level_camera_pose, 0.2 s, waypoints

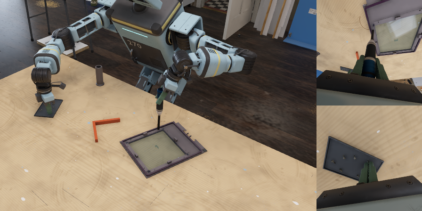R -503 974 1243, 0 100 0, 56 0 -83, 2. L 32 804 1137, -43 90 -3, 7 0 -100, 30. Base. Camera 989, 2 59 80, 100 -4 0
R374743561500600500556500417002 L508701534457590497507500400030 B500500500

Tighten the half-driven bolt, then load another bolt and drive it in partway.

R374744561500600500556500417000 L508702534457590497506500400000
